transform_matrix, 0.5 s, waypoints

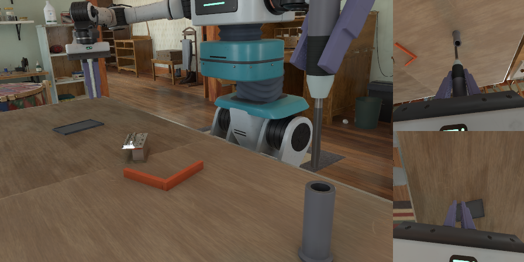R 472 -239 122, -1 0 -100, 98 -18 -1, 13. L 480 595 279, 50 -7 -86, 15 99 0, 34. Base. Camera 829 835 323, -55 -78 -30, -81 59 -5
right matrix: 0.181 0.984 -0.006 0.472 0.984 -0.180 0.004 -0.239 0.003 -0.007 -1.000 0.122; gripper: 0.013
left matrix: -0.852 0.147 0.502 0.480 0.128 0.989 -0.074 0.595 -0.508 0.001 -0.862 0.279; gripper: 0.034
base: 0.000 0.000 0.000

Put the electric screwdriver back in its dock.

right matrix: 0.180 0.984 -0.006 0.472 0.984 -0.180 0.005 -0.239 0.003 -0.007 -1.000 0.122
left matrix: -0.851 0.150 0.504 0.479 0.131 0.989 -0.073 0.607 -0.509 0.004 -0.861 0.271; gripper: 0.000
